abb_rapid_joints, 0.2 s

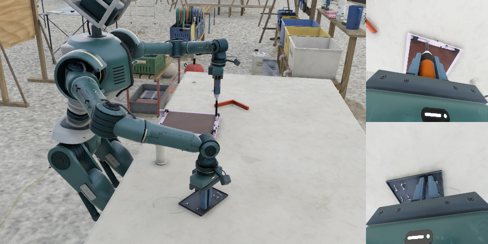R joints 81 55 -101 77 -91 71 -128, 510 -384 22, 0 0 -100, -50 -87 0, 9. L joints 76 51 -67 97 -98 103 46, 482 276 177, 0 0 -100, 5 -100 0, 30. Torso joints 348. Base. Camera 602 -1349 738, -16 90 -41, 98 17 1
T_ROB_R: MoveAbsJ [80.9,55.4,-101.0,76.8,-90.7,71.0,-128.2], vmax, fine, tool0;
T_ROB_R: g_MoveTo 8.8;
T_ROB_L: MoveAbsJ [75.8,51.2,-66.6,96.7,-97.5,103.3,45.6], vmax, fine, tool0;
T_ROB_L: g_MoveTo 30.3;
Set_torso [348.0];
Set_base [0.0,0.0,0.0];

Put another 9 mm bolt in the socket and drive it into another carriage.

T_ROB_R: MoveAbsJ [80.2,55.1,-101.1,76.3,-90.9,70.2,-128.4], vmax, fine, tool0;
T_ROB_R: g_MoveTo 9.4;
T_ROB_L: MoveAbsJ [75.9,51.2,-66.6,96.7,-97.5,103.4,45.6], vmax, fine, tool0;
T_ROB_L: g_MoveTo 0.0;
Set_base [0.0,0.2,0.0];
